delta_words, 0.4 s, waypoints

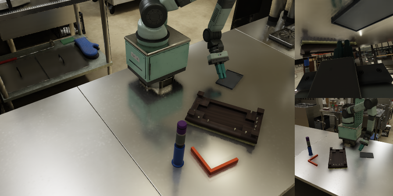R 381 824 1130, 21 69 -69, 96 -1 29, 6. Camera 882, 0 65 76, 100 0 0

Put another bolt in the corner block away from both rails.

R left 8 up 8 near 17 tipaway 9 cw 25 close 6
